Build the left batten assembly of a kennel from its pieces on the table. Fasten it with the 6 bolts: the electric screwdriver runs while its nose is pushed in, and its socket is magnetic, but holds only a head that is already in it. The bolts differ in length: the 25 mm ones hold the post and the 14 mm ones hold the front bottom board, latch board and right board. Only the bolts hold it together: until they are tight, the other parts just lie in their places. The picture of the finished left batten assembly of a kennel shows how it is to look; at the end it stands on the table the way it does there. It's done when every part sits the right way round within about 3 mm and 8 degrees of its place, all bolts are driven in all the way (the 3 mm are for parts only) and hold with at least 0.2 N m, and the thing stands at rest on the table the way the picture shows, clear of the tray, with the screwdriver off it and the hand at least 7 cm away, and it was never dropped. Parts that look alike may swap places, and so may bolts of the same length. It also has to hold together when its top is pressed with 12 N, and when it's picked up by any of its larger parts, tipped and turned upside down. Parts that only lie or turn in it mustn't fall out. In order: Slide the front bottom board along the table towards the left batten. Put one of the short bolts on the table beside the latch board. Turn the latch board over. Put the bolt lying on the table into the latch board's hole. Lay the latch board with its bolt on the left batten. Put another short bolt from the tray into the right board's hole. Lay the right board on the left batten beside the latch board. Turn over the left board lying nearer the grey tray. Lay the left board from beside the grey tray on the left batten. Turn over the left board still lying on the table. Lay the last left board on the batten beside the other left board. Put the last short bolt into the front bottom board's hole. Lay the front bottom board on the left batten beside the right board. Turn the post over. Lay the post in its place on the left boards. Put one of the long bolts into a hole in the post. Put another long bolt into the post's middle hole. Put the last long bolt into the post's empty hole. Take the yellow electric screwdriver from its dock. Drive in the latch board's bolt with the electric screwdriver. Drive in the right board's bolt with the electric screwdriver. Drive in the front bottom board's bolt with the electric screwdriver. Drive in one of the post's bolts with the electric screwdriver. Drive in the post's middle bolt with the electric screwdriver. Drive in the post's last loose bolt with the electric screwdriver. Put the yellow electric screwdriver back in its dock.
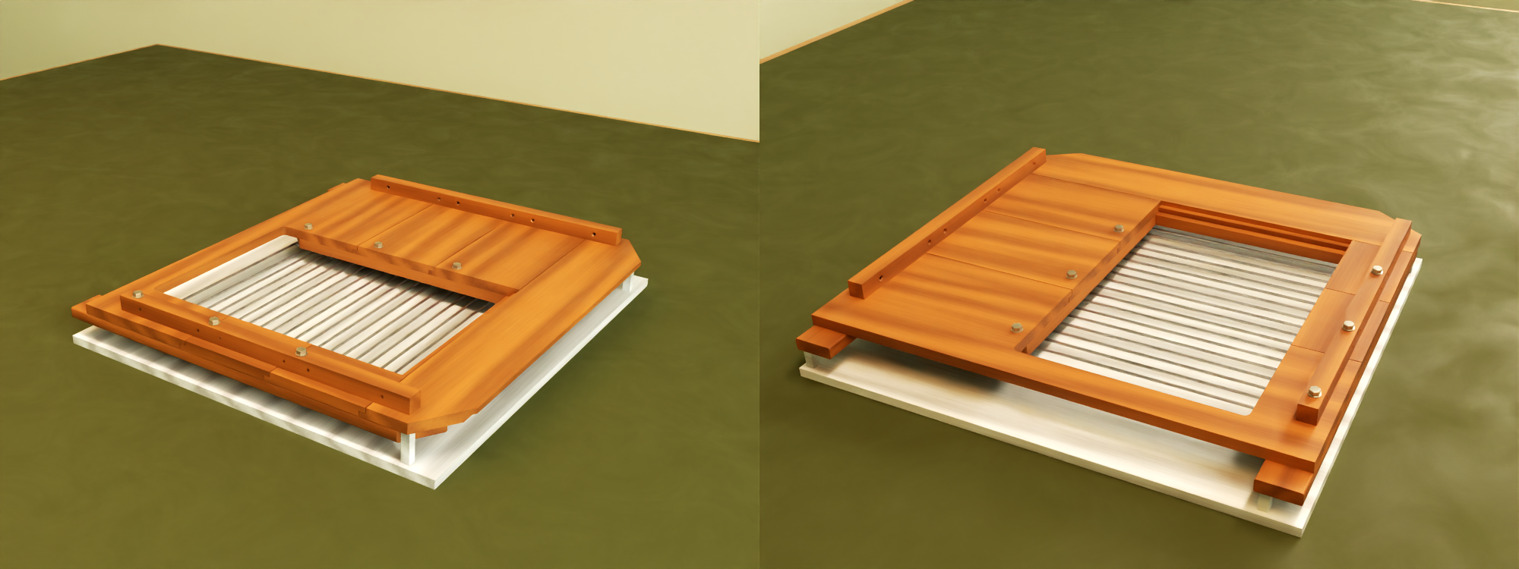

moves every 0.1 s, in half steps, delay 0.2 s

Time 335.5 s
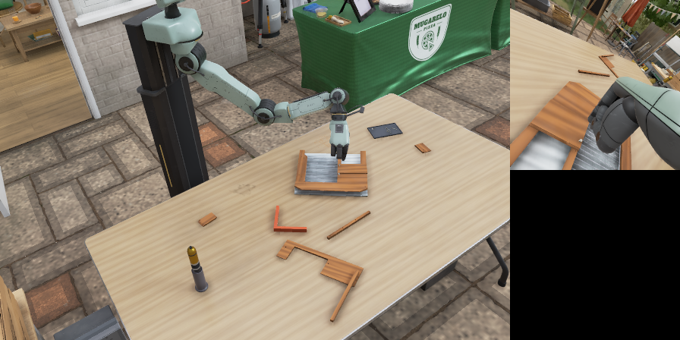C539 R566805640500600499484499401000t527552597i523556648m508553590r487548580e486773688

R500500500
hold
hold
hold
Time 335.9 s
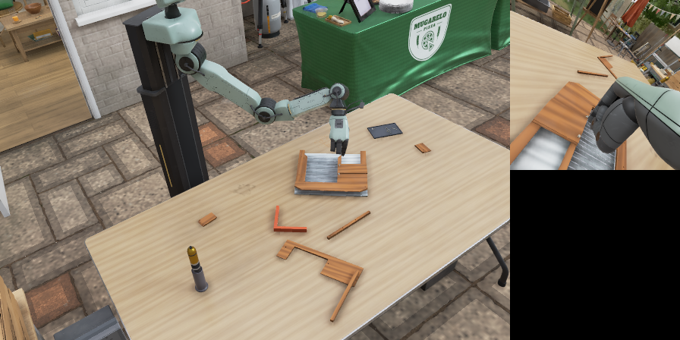C539 R566802642500600499484499401000t527552597i523556648m508553590r487548580e486772689

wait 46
R499502498
R500514485
R500530471
R498548457500498500500
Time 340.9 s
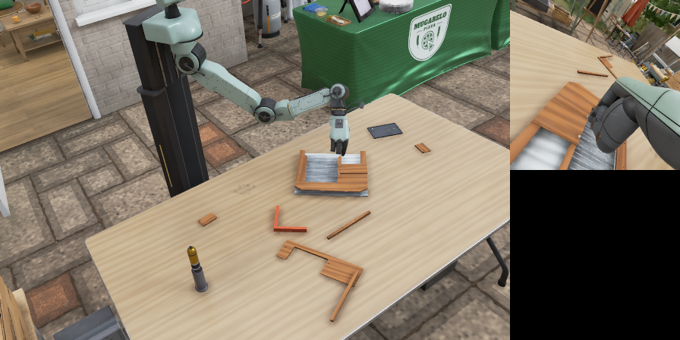C539 R566802642499600499484499401000t527552597i523556648m508553590r487548580e487772689

R498564449
R499562459
R500546479
R500528494
